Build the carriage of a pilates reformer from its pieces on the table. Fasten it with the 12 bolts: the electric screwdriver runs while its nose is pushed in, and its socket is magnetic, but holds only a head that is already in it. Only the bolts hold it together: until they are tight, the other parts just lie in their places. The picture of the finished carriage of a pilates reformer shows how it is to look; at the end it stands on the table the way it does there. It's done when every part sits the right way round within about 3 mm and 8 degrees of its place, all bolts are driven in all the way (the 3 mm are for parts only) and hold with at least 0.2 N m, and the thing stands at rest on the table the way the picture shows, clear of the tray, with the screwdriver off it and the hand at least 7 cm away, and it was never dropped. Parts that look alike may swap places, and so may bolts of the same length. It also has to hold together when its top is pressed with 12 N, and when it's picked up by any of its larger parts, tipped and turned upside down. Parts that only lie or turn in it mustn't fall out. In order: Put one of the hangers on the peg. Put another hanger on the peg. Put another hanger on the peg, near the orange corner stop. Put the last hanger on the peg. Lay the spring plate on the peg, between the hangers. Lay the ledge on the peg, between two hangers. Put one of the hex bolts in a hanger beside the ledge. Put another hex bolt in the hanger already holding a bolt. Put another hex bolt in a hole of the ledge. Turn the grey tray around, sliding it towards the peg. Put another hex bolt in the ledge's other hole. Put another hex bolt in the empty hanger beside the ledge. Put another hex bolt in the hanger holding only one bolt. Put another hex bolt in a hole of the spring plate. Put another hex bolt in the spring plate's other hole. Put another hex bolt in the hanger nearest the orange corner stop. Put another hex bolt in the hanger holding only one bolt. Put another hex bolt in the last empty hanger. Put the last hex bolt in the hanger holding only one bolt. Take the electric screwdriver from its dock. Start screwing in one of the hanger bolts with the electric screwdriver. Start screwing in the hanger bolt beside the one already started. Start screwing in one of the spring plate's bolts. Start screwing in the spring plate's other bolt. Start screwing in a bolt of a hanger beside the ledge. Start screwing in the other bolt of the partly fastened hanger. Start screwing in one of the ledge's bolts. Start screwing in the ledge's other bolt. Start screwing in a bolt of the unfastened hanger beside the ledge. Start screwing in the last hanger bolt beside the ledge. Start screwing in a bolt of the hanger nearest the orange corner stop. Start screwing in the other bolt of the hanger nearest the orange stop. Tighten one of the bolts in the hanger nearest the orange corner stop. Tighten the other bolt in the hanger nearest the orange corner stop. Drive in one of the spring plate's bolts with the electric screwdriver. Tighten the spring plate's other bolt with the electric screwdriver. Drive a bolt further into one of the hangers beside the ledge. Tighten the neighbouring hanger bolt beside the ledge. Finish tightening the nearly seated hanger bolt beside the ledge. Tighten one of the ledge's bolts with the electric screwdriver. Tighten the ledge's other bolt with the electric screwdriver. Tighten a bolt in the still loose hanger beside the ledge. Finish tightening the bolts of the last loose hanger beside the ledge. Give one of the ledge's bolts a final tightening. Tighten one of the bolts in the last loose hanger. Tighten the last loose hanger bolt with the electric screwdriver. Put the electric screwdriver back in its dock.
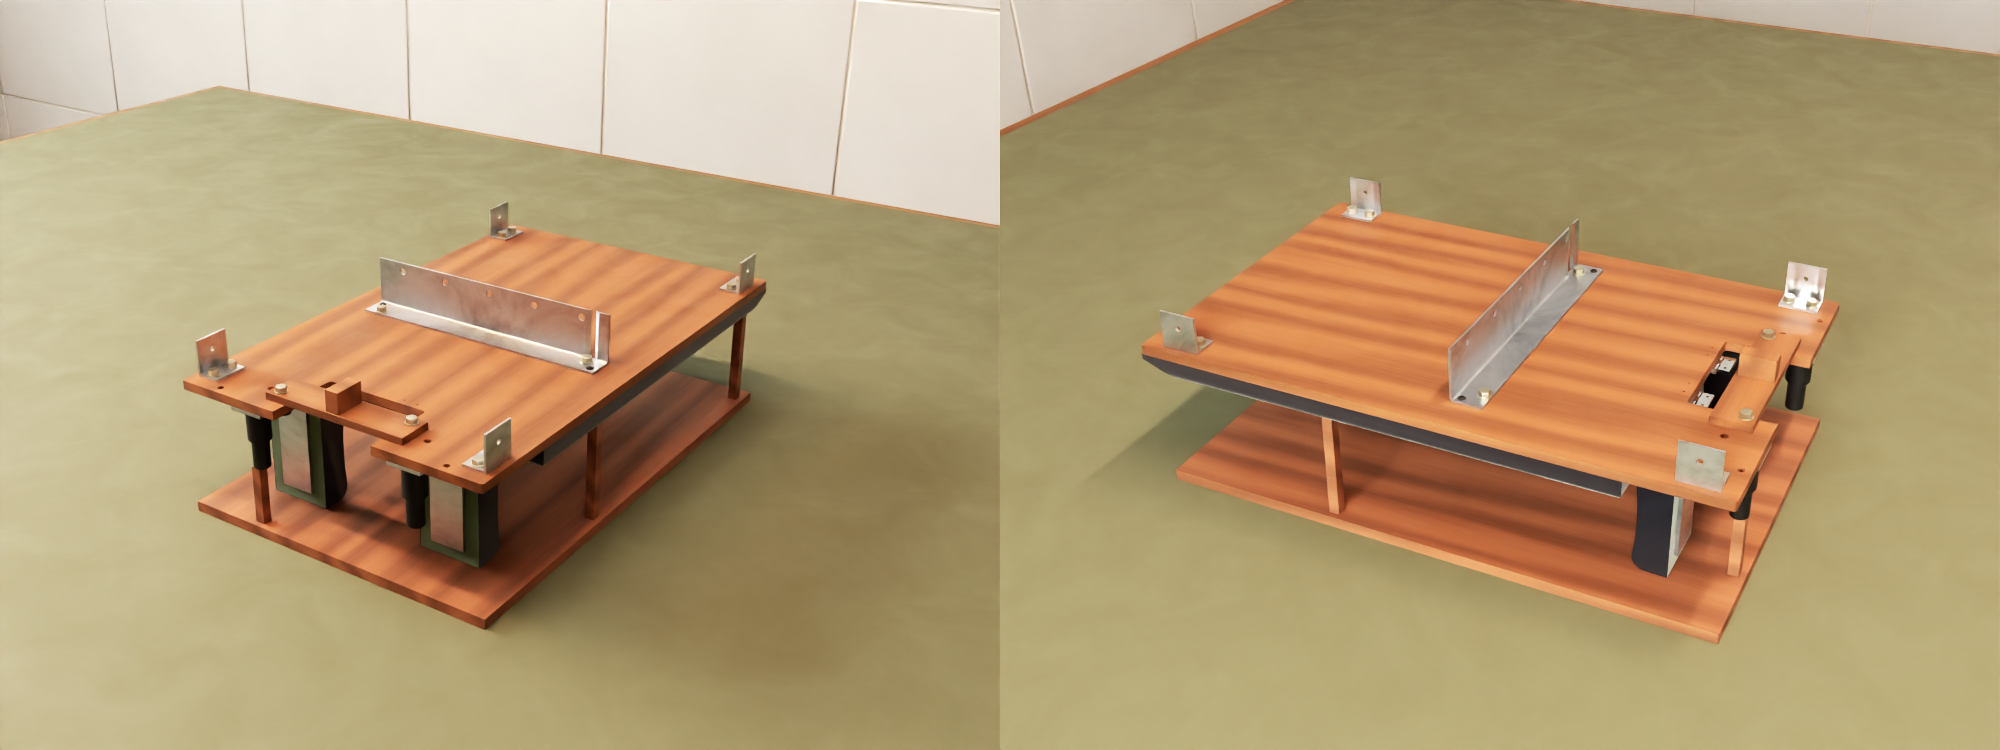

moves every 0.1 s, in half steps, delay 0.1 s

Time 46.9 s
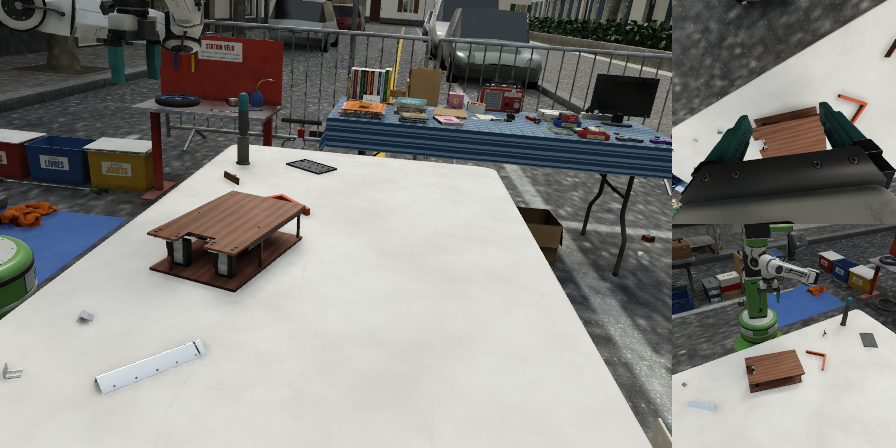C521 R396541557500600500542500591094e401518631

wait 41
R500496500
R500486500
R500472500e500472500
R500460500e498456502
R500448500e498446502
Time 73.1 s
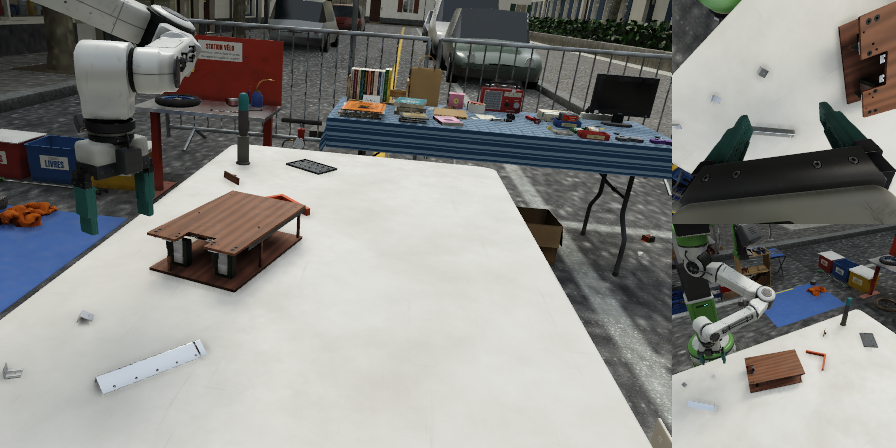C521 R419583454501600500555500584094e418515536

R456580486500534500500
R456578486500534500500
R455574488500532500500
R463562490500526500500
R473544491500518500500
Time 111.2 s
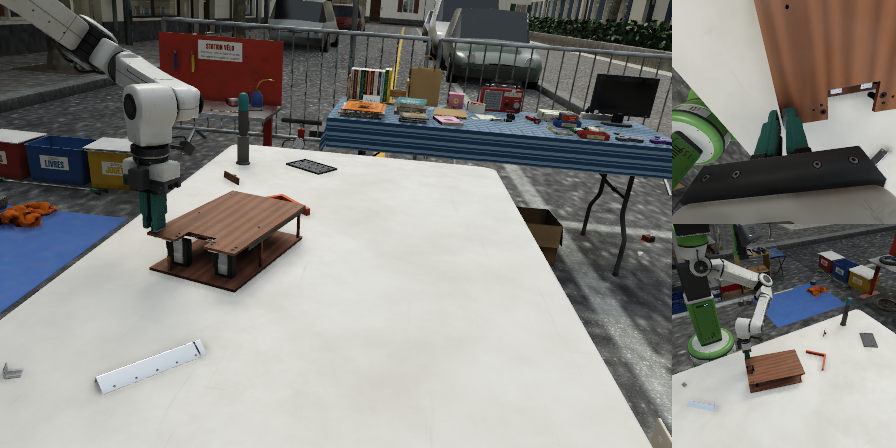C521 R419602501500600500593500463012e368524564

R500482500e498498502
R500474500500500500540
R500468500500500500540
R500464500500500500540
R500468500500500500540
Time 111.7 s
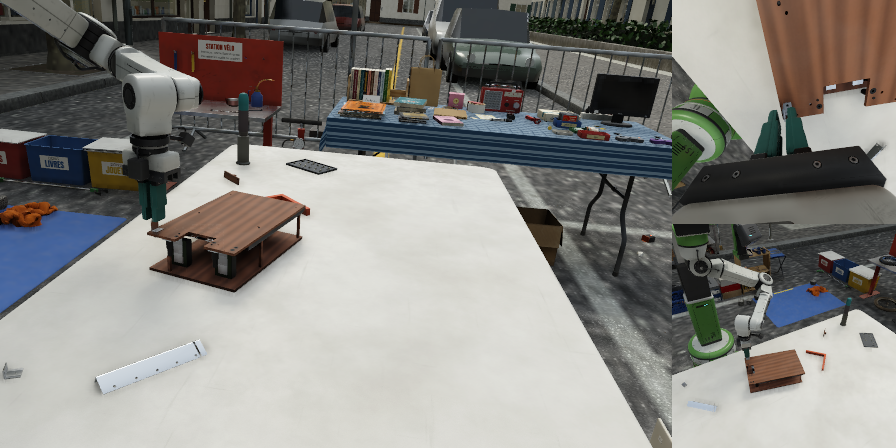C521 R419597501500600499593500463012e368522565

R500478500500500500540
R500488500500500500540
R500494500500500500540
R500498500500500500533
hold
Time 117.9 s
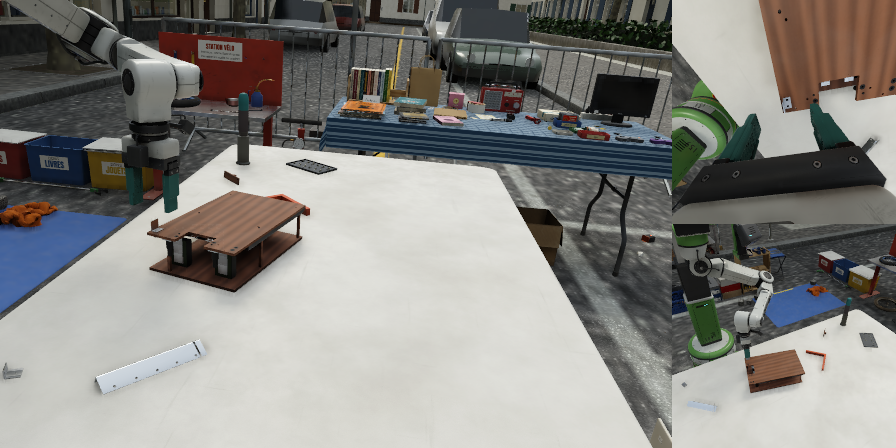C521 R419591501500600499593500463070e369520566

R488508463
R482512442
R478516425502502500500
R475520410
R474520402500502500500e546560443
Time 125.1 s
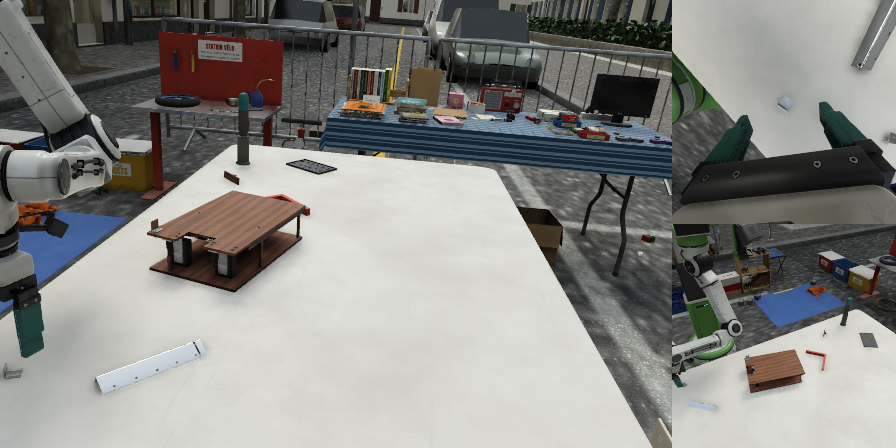C521 R395610413500600500591500458094e392562495

R498502500498476498500
R500502500498464498500e464518498
R500504500500454500500
R500504500500446500500
R502504500500446500500
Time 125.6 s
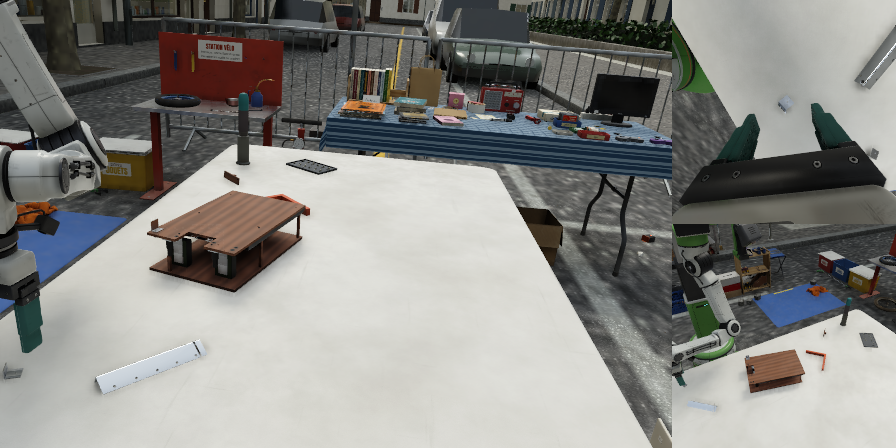C521 R394611413500600500599500483069e385566495

R502504498500450500500
R502504498500456500500
R502502500500468500500
R500500500502480500500
hold
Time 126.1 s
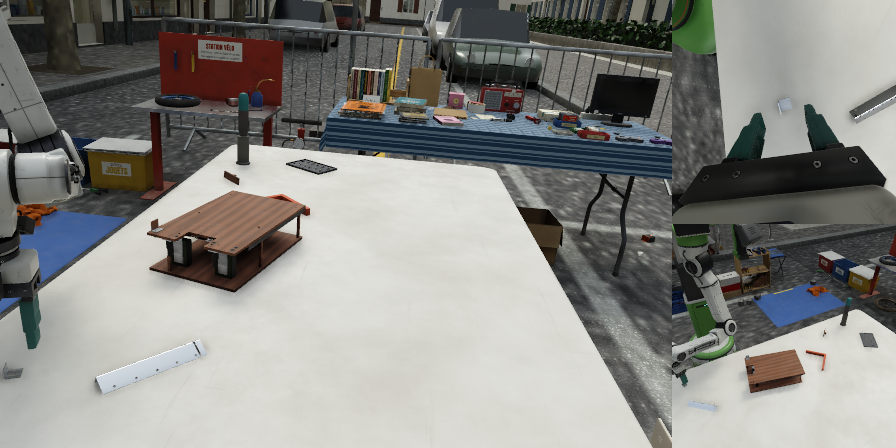C521 R395612412500600500597500526056e376569493

R500500500
hold
hold
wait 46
R500500500500500500474
R502502500
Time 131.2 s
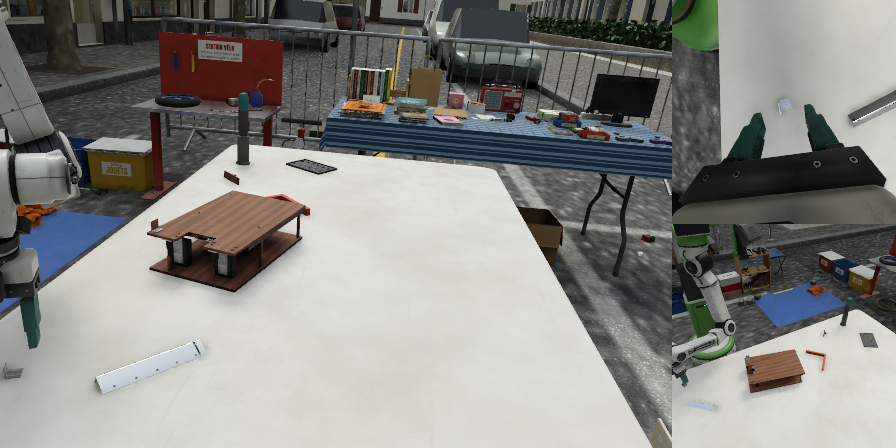C521 R395612412500600500596500529056e375570492

R504508501
R508514501500502500500
R512520502
R512522502498502500500
R508520501498502500500
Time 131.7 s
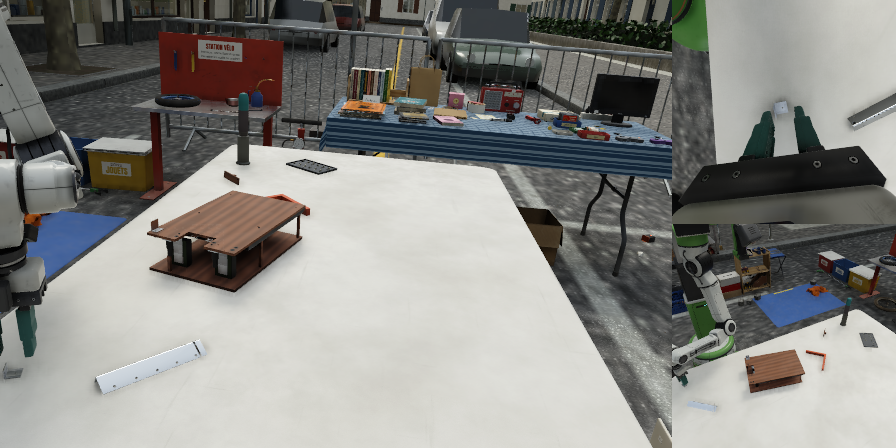C521 R397615413500600500596500528030e376570492

R504516501
R502510500
R500504500
hold
R500500500
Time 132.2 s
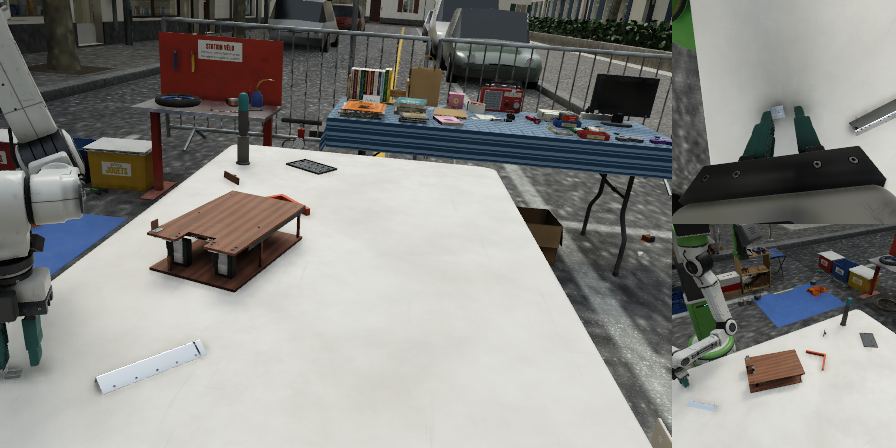C521 R398619413500600500596500528030e376569494

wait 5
R500502500
R500504500
R500504502
R500504502
R500504500
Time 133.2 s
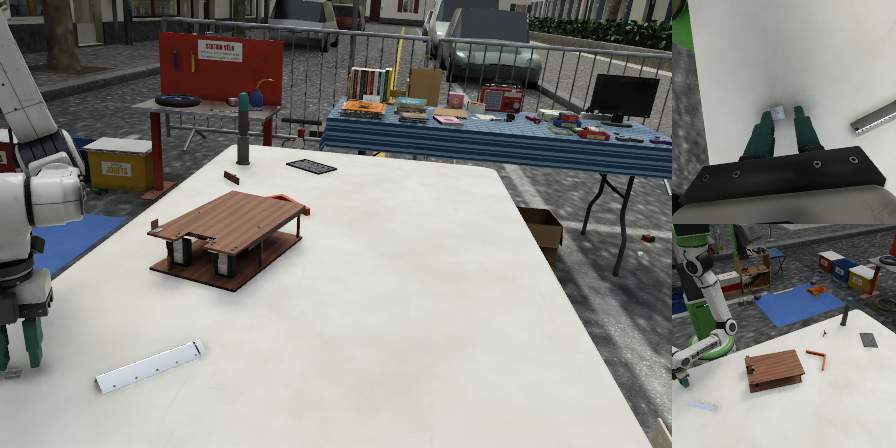C521 R398619413500600500596500528030e376569494

R500504498
R500504498
R500500500
hold
hold
hold
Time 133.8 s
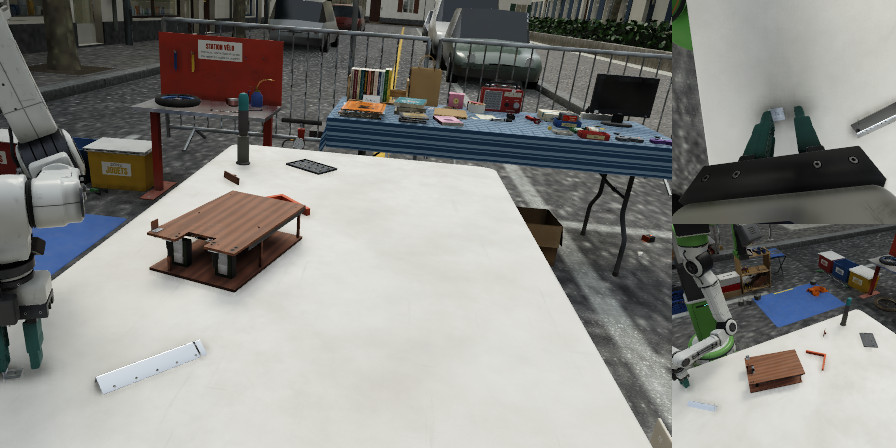C521 R398620413500600500596500528030e376569494

hold
hold
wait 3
R500504500
R498508500
hold
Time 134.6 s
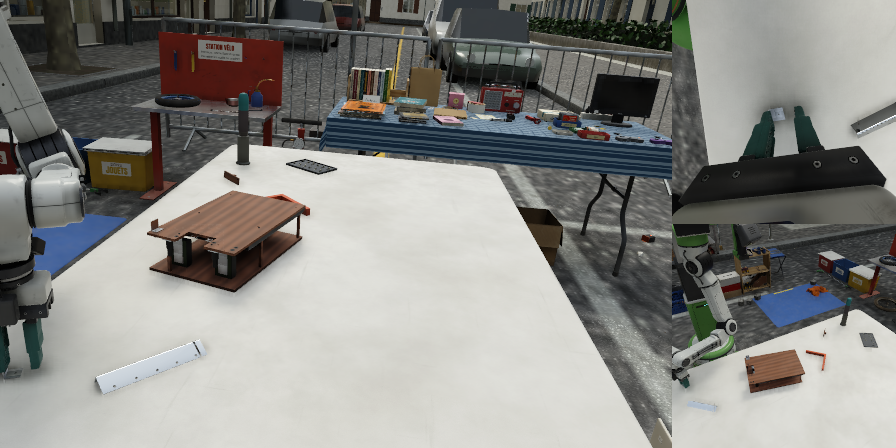C521 R398620413500600500596500528030e376569494

R500508500502500498500
R498506500
R496508499
R496508497
R496508497
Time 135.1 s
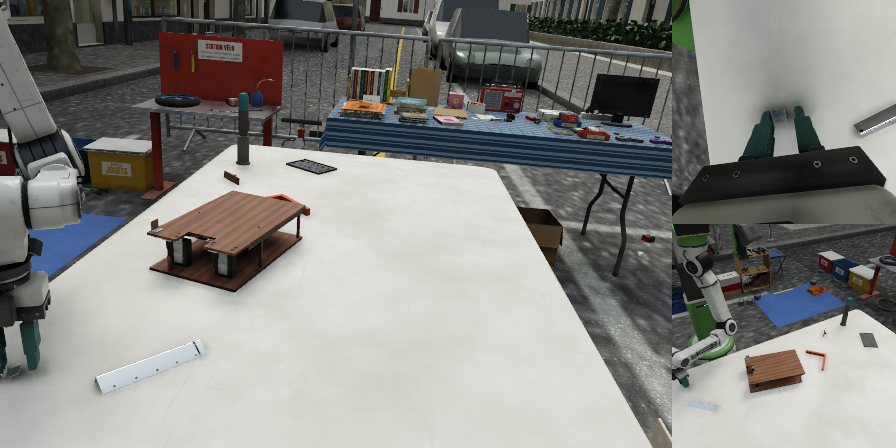C521 R397620413500600500596500527031e376569493

R496508499500500498500
R496506499
R496504497
R494500497
R494502499
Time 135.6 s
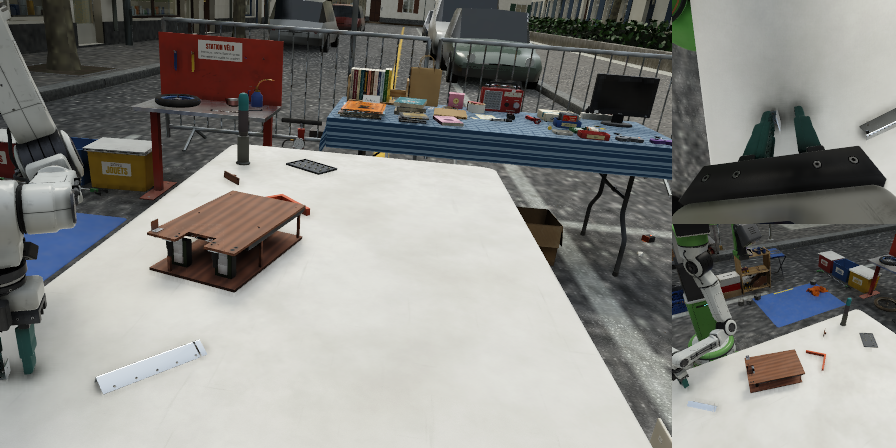C521 R396622412500600500596500527030e376570493

R496502499
R498504498
R498504498
R498504500
R496504501
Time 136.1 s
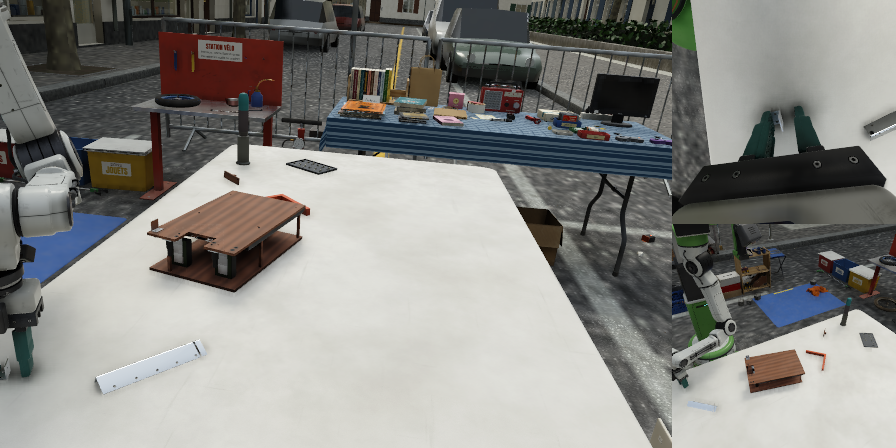C521 R395623412501600500596499527030e376570493

hold
R500502500
hold
hold
hold
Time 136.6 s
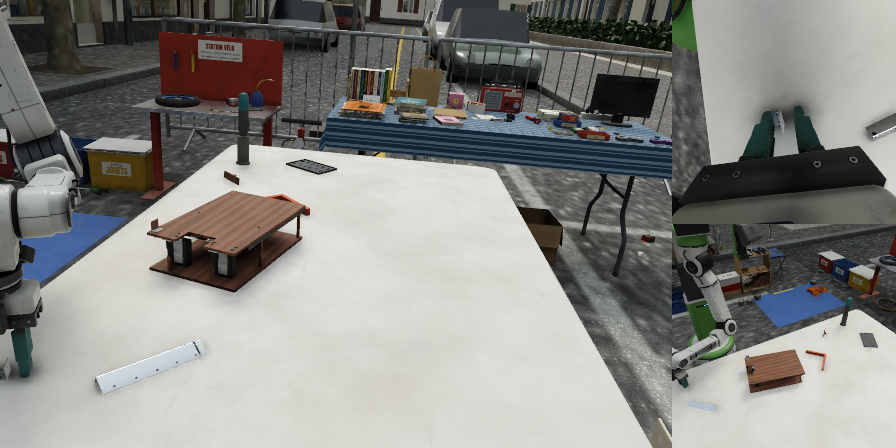C521 R395623412500600500596500527030e376570493

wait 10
R500500500500500500526
R498496500
R494492499
R490490498
R492490497
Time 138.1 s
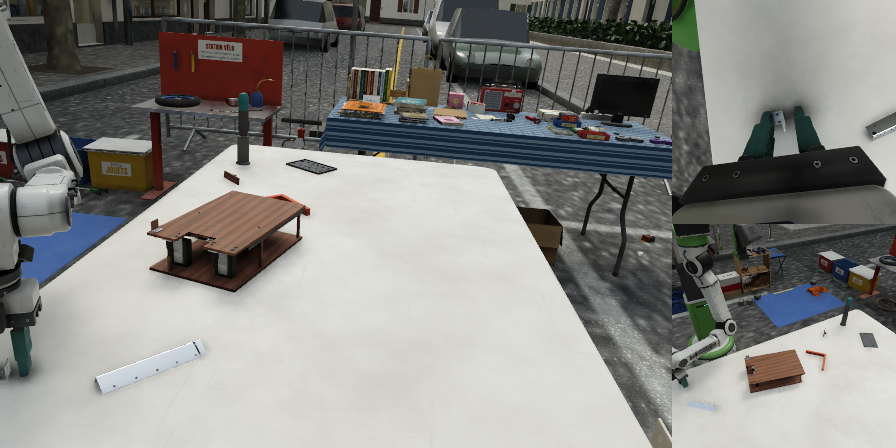C521 R394622412500600500596500527035e376570493

R496494497
R498498500
hold
hold
R500500500
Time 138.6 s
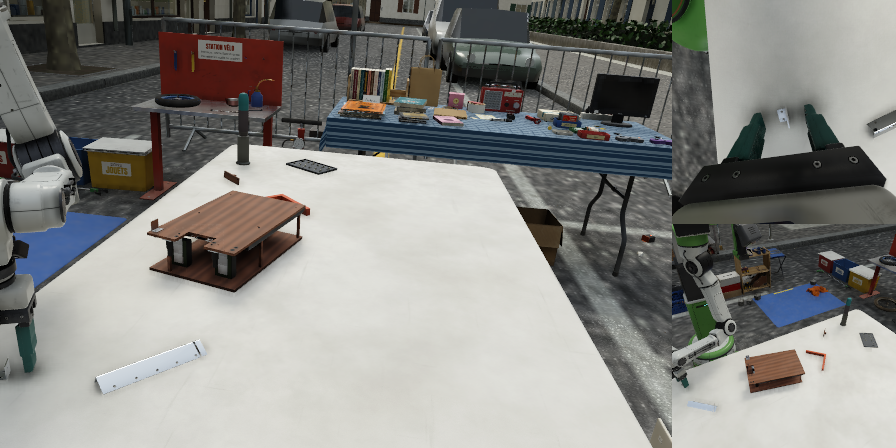C521 R393621412500600500596500527056e375570493

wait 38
R500500500500500500474
R502500500
R504500501500498500500
R504502499500496500500
R504504499500494500500
R504502501
hold
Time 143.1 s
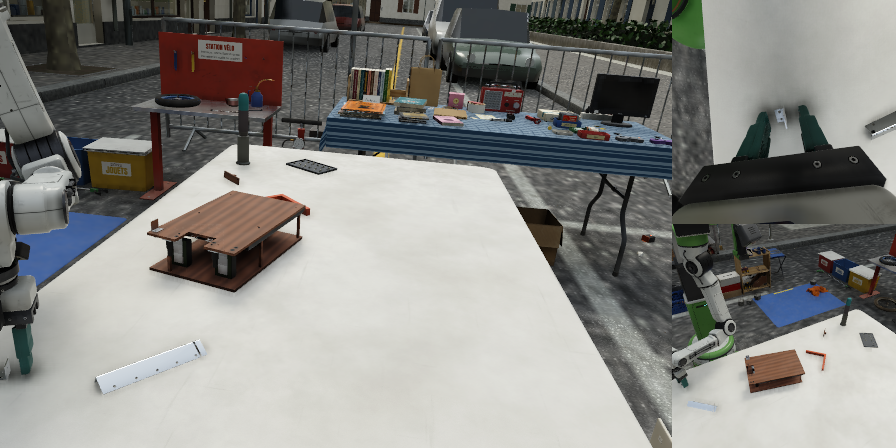C521 R394622411500600500595500530036e375570493

R500500500
hold
hold
hold
hold
R500498500500500500470
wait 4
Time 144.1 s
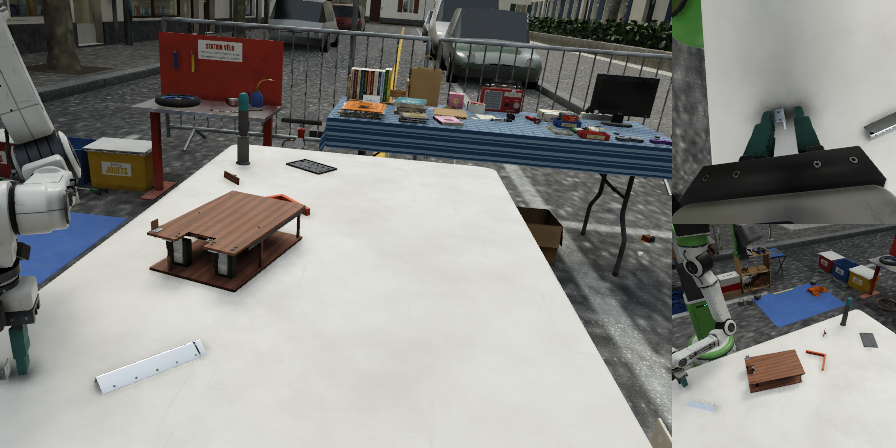C521 R394622412500600500595500530025e375570493

hold
hold
hold
hold
hold
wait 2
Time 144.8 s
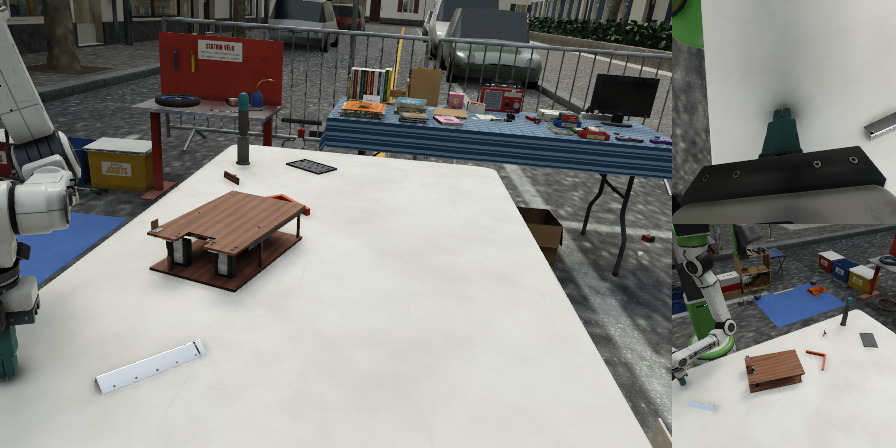C521 R394622412500600500595500530000e375570493

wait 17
R500494500
R500484500
R502470502
R505460507500502500500
R513456517500504500500
R523456528500508500500
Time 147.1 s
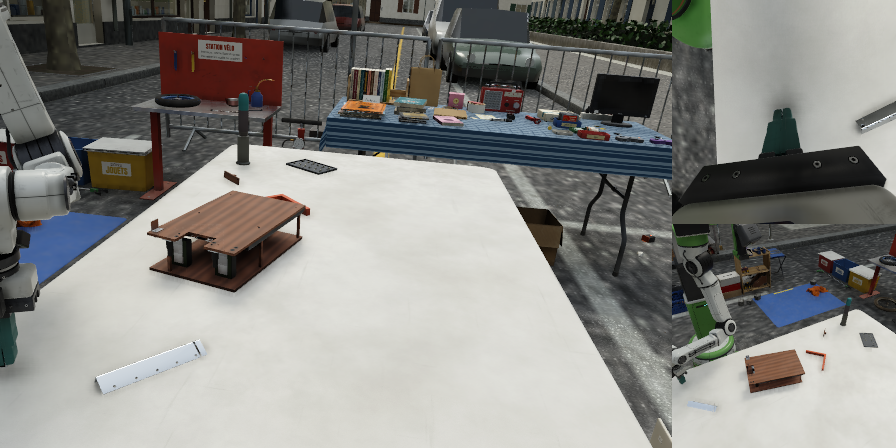C521 R394617412500600500595500530000e376569493

R543462546500512500500e526486537
R556472561500516500500
R563478568500518500500
R563482570500520500500
R565486570500520500500
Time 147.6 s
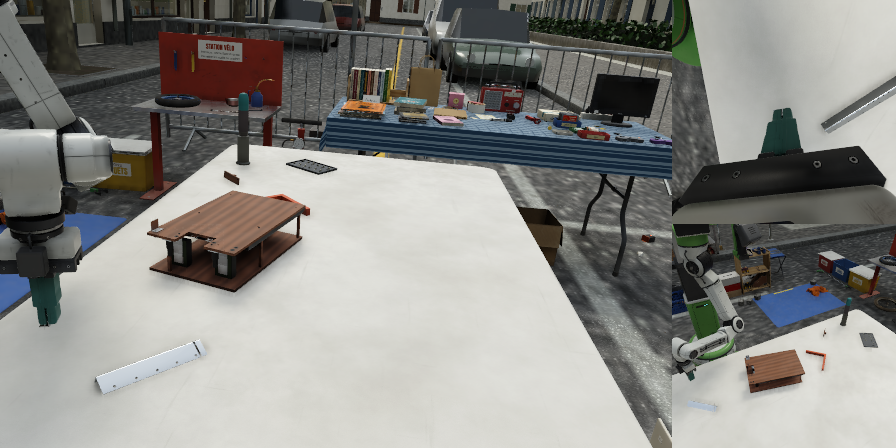C521 R405607423501600500598500520001e384565504

R567488569500518500500
R565486570502518500500
R561484569502520500500
R561484571500520500500
R563484572500518500500e510468548
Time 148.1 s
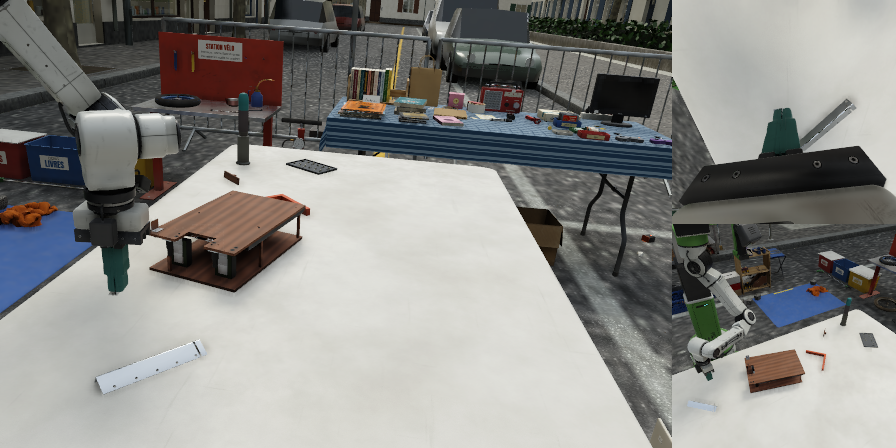C521 R424603444500600500600500499000e392556519

R565484570500518500500
R565482570500520500500
R567480572500520500500
R565480572500518500500
R563480570500518500500
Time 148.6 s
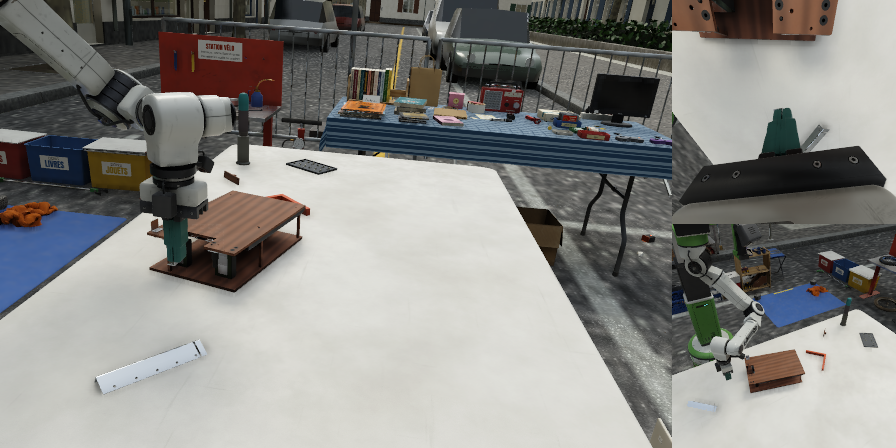C521 R440599462500600500599500483000e395546532

R559480567500518500500
R556486563500516498500
R549494555500514498500
R538498541500510500500
R526500527500508500500
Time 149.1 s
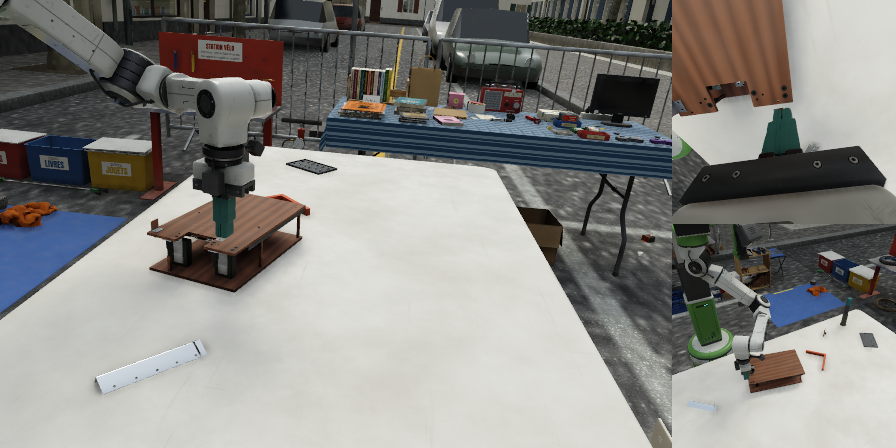C521 R458594481501600500594499466000e399537539

hold
R504500503
hold
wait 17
R500502500
R498508500
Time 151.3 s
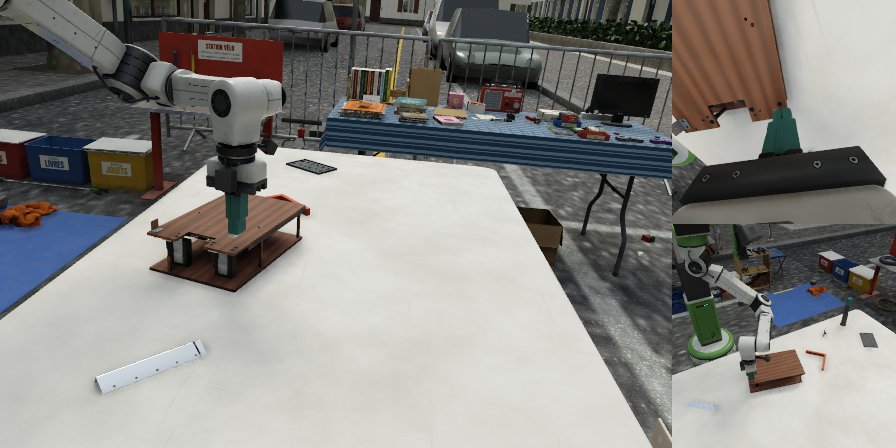C521 R461594484501600500593499463000e400535540

R498516498
R498522500
R498520500
R500516500
R500512500
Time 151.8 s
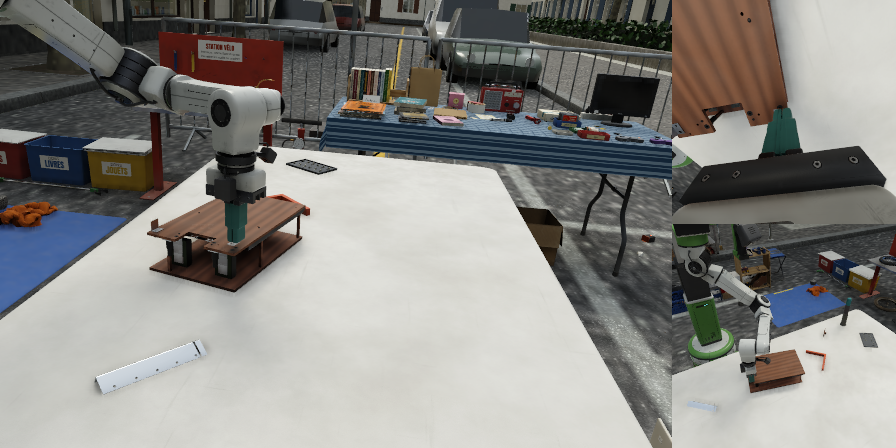C521 R461599484501600500593500463000e399537539

R498508500
R498504500
R500502498
hold
hold
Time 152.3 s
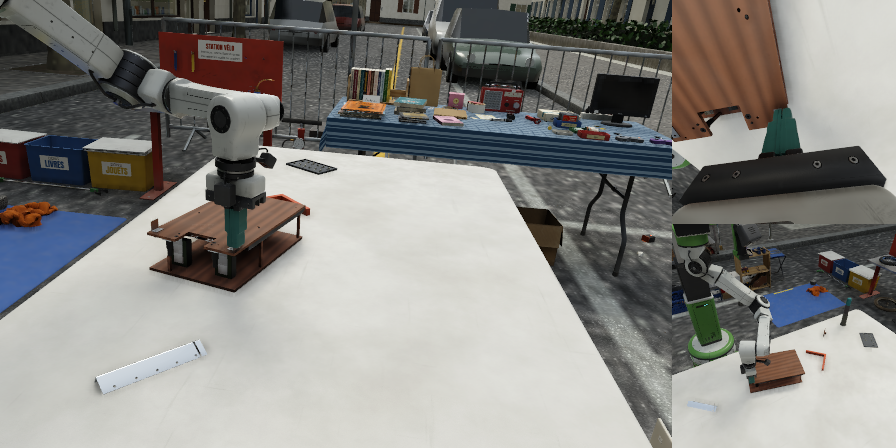C521 R461601484501600500593500463000e398538538

R500500500
hold
hold
hold
hold
hold
hold
R502498500
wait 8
R500500500500500500514
R500500500500500500512
hold
hold
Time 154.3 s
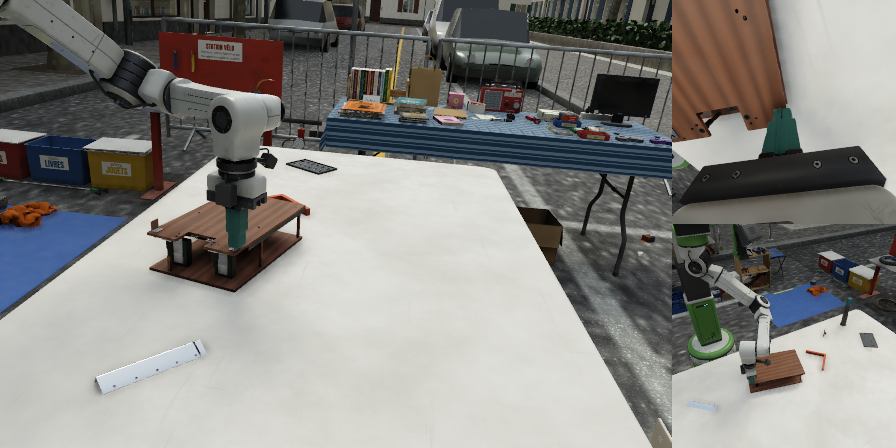C521 R461601484501600500593500463000e399537538

hold
hold
R498498500
R500492500
R500484502
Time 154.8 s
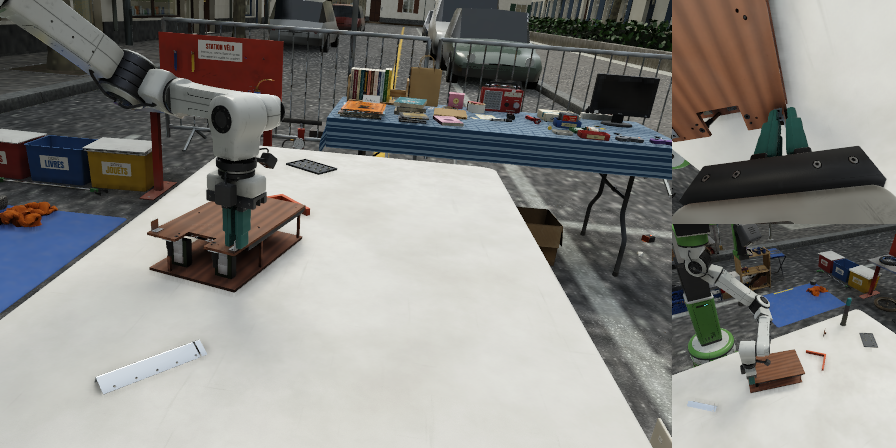C521 R461601484501600500593500463012e399538538

R500476502
R498470500500500500540
R498466500500500500540
R498466500500500500540
R500474500500500502540
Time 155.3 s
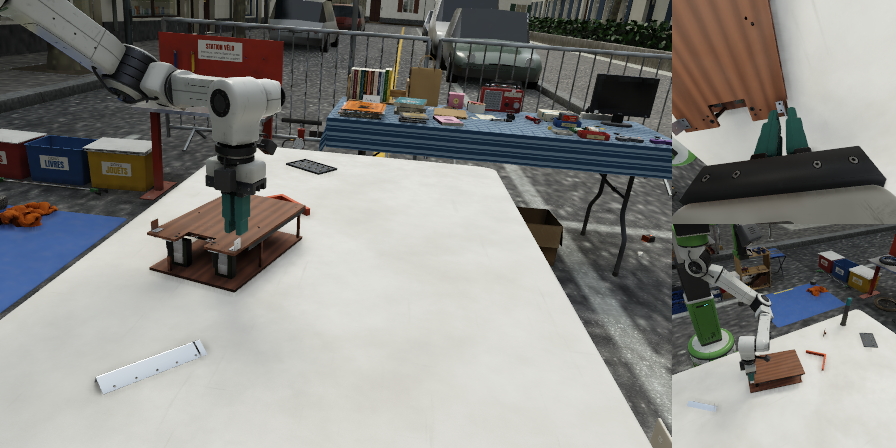C521 R461593484501600500593499463012e399535540

R500484498500500502540
R500492500500500500540
R500496500500500500540
R500500500500500500533
R500500500
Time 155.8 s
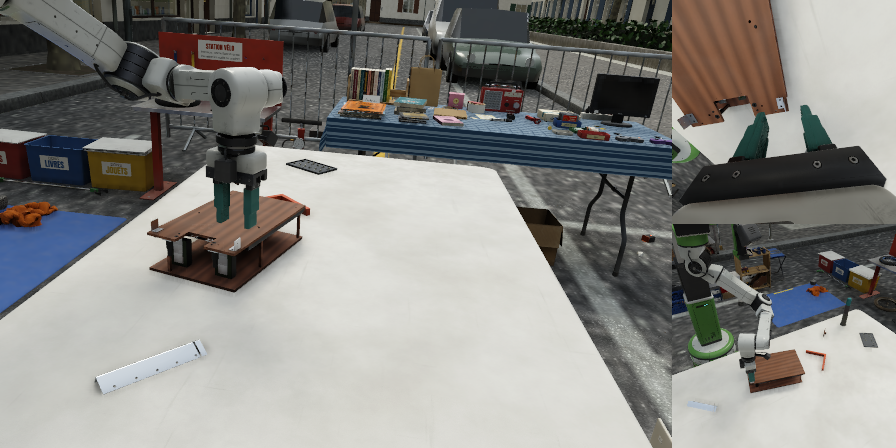C521 R461590484500600500593500463051e400534540

hold
hold
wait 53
R497500495500500500524
R491502484
R479504468
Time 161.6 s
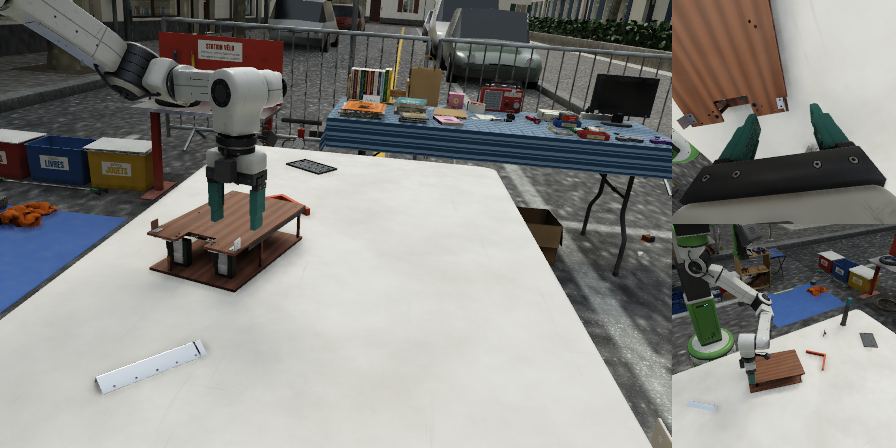C521 R461590484500600500593500463070e400534540

R467508446
R455508429500502500500
R449510422e509518471
R445510419
R443512417
